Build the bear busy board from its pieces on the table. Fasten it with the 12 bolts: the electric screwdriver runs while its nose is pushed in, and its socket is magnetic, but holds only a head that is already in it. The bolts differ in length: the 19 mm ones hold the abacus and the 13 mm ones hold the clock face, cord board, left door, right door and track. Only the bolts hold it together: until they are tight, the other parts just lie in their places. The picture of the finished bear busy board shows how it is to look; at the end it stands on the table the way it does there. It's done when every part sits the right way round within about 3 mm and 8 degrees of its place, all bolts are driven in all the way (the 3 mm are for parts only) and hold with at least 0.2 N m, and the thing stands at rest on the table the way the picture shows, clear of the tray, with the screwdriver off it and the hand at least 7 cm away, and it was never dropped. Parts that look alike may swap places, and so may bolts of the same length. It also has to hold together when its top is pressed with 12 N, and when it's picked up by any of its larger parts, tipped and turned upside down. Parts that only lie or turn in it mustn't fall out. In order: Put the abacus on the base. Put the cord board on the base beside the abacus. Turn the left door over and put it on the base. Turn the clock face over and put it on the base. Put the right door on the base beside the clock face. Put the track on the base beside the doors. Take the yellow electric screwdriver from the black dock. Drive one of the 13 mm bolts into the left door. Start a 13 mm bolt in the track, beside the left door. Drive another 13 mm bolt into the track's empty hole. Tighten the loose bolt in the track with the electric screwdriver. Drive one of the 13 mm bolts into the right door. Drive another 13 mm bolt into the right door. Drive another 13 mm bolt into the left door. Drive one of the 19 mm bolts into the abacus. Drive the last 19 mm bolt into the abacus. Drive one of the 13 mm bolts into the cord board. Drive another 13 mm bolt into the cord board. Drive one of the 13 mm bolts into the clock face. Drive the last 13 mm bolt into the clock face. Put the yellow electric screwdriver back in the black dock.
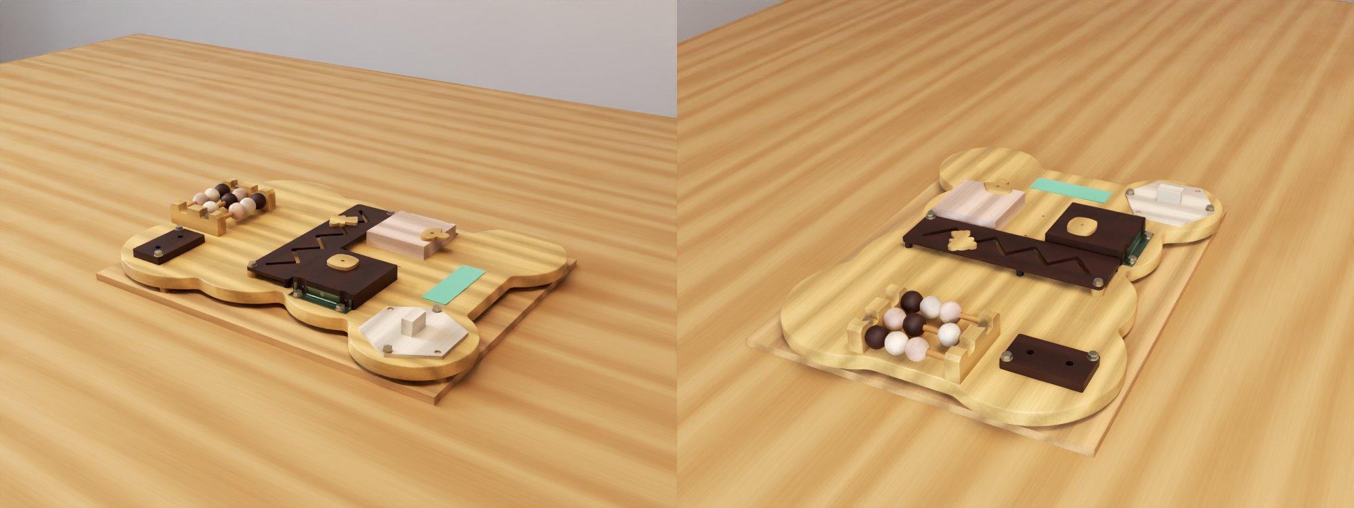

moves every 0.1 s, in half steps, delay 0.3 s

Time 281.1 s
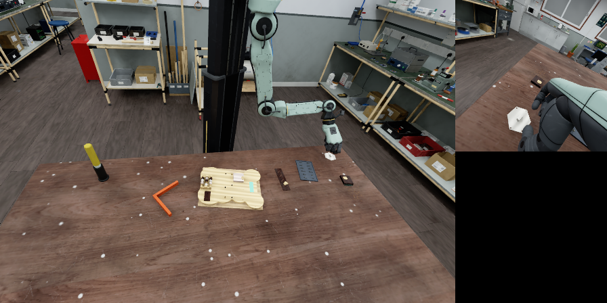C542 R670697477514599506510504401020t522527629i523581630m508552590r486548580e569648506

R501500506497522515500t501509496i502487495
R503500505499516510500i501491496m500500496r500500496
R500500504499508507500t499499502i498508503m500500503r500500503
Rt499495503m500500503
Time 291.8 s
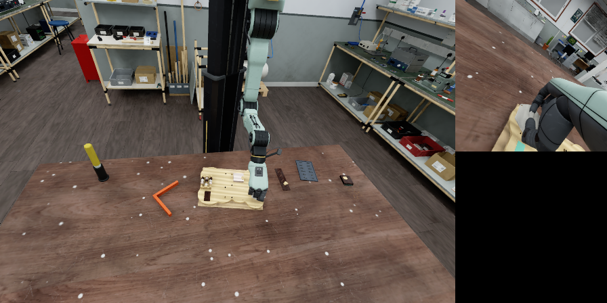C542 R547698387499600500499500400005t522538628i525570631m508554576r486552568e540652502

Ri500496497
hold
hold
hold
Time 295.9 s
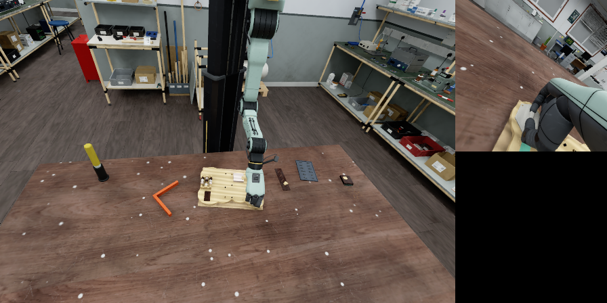C542 R546705386499600497497497400005t523538629i524571631m508553581r486550572e540652503

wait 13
Rt500502499i500498499
Rt500501500i500499500
Rt500499500i500501500
hold
Rt500499500i500501500
Rt500499500i500501500
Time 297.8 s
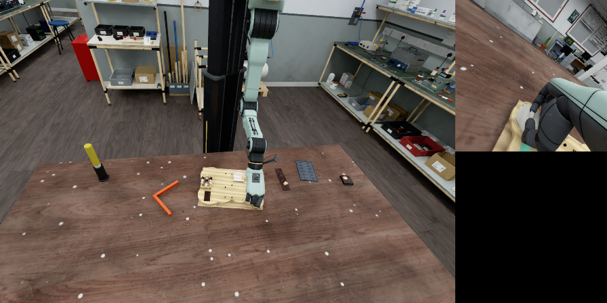C542 R546705386499600497497497400007t522537629i524572631m508553581r486550572e540652503

Rt500496500i499504500
Rt500495500
Rt500498500i499505500m500500502r500499502
Rt500501500m500499505r500499504
Rm500499506r500499505
Rm500500505r500499505
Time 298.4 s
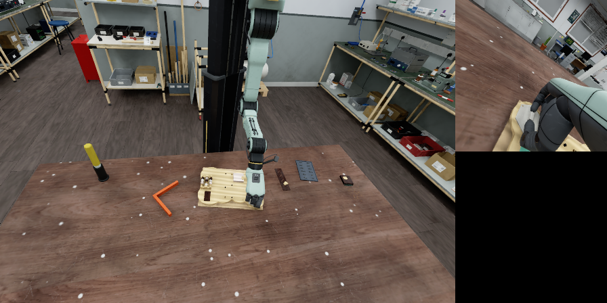C542 R547705386499600497497497400013t522532629i523576631m508553581r486550573e540652503

Rt500501500m500500504
hold
Rr500500501
hold
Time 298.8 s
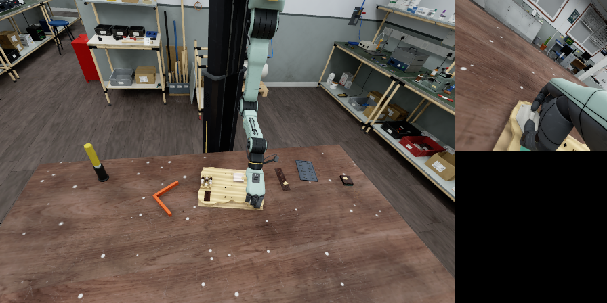C542 R546705386499600497497497400012t522534629i523578631m508552589r486548579e540652503

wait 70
R500496500
R500484500
R500472500
R500460500
R498454501
R498460501
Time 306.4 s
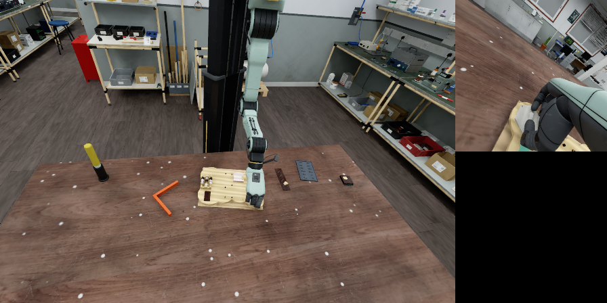C542 R546702386499600497497497400012t522534629i523579631m508552589r486548580e540652503

R500472500
R500486500
hold
hold
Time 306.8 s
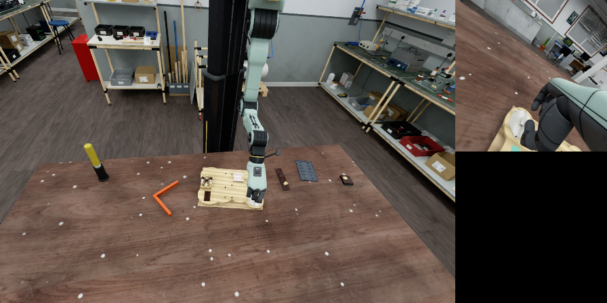C542 R546694386499600497497497400012t522534629i523579631m508552589r486548580e540652502

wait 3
Rt500499502i500502503m500500502
Rt501491511i500512513m499499513
Rt501478519i501528519m498516540
Rt498461516i505539513m499552554
Rt498466508i505529504m501563542
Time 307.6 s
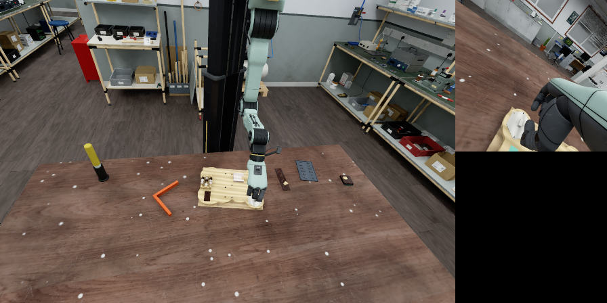C542 R546693386499600497497497400013t522534630i523580633m508552591r486548580e540652502

Rt498477501i506513500m502550518
Rt499492499i504505500m502528503
Rt499496499i503503499m501514500
hold
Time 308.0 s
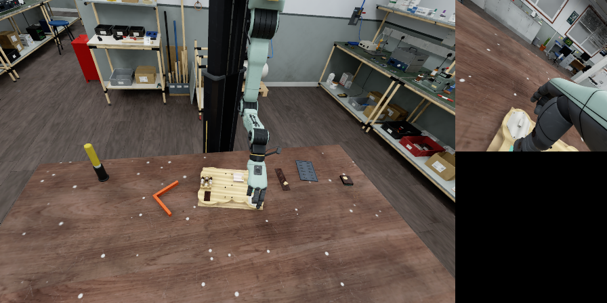C542 R546693386499600497497497400101t521493649i527621650m507606649r486548580e540652502

hold
R503500501t500503501i500501500m500498500
R517500506t500507501i500498499m500494500
R537500514t500510501i500494499m500491500
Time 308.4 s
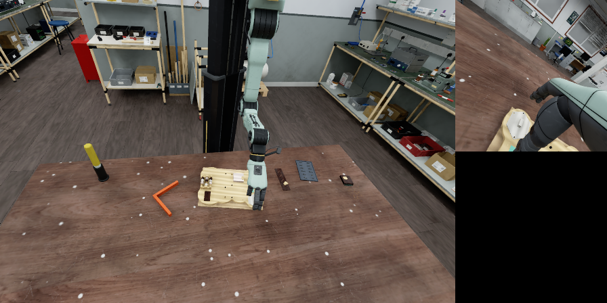C542 R546693386499600497497497400115t520487648i531621651m509625650r486548580e540652502

R560500522t500510500i500491499m500490500
R580500529t500510500i500491500m500490500
R591502532t499510500i500491500m500490500
R596500534t500505500i500495500m500489500
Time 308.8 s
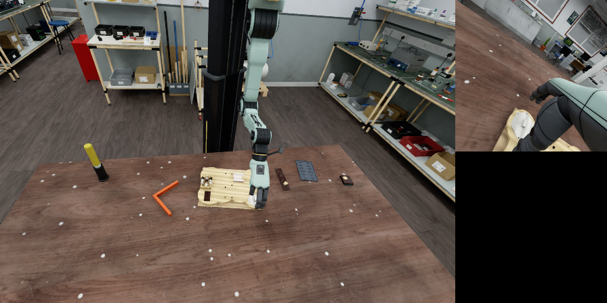C542 R552692388499600497497497400101t520496649i530615650m508618650r486548580e540652504

R598500533t500504500i500496500m500495500
R599500535t500504500i500496500m500495500
R600500536
R601500538502498499500t500501500i500499500m500498500
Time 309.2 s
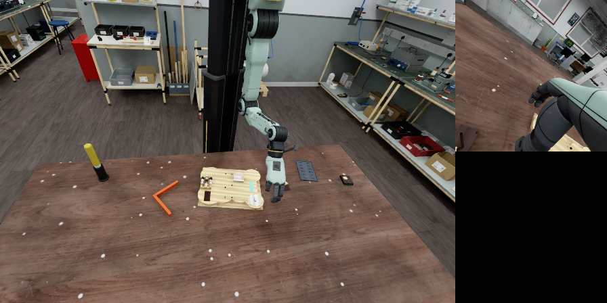C542 R573693395499600497497497400080t520506649i530606650m508605650r486548580e541652506

R601500538t500507500i500496500m500496499r500500498
R602500535t501513500i500493500m500493499r500500496
R601500531
R601502531502498499500t500495500i500503500m500503501r500500502
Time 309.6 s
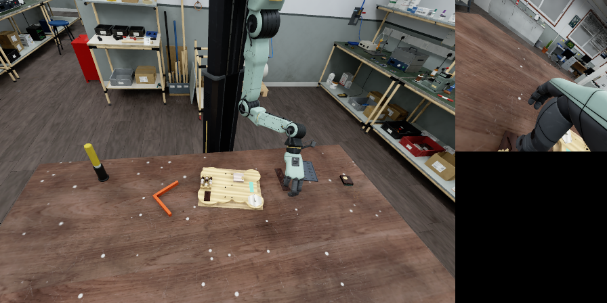C542 R595693403499600497497497400074t520509649i530603650m508602650r486548580e543652503

R600502532
R596500534
R594498535m500502500
R597498536
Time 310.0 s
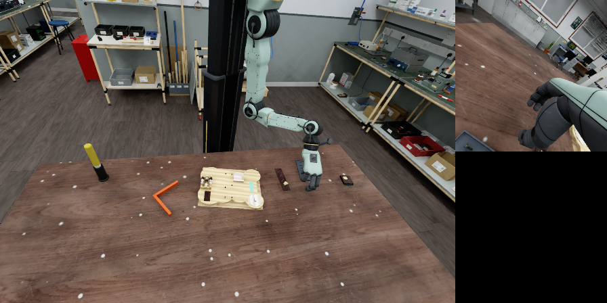C542 R618693410499600497498497400063t520516649i530599650m508599650r486548578e552651497

R599500535
R601500534
R597500536499498498500
R594500537
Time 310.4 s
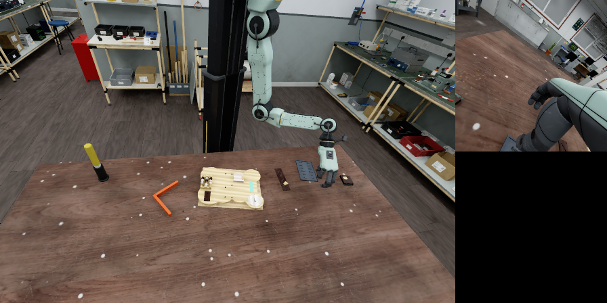C542 R640693418499600497498497400072t520511649i530602650m508602650r486548579e565648493

R590498535502498499500
R583498530
R562500521
R539500513
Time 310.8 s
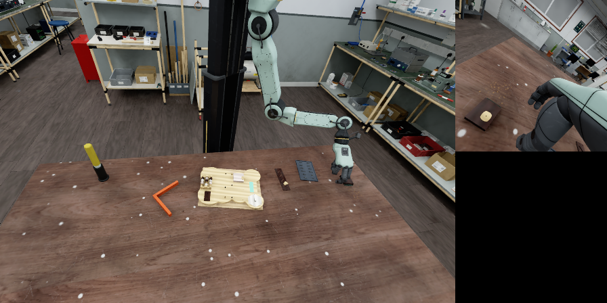C542 R661693426499600497499497400072t520510649i530602650m508602650r486548580e581642491

R517498506
hold
hold
hold
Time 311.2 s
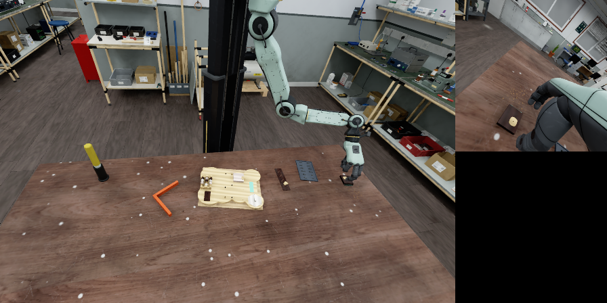C542 R674693430499600497499497400072t520510649i530602650m508602650r486548580e589638490

hold
hold
R500500500
hold
hold
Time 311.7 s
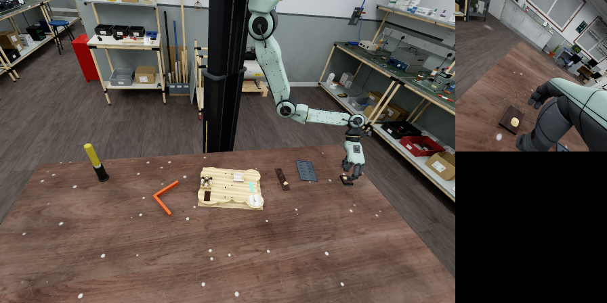C542 R674693430499600497499497400072t520510649i530602650m508602650r486548580e589638490

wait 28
R505506497
R514518497
R522528495
R526536493
R521536493
R511534496
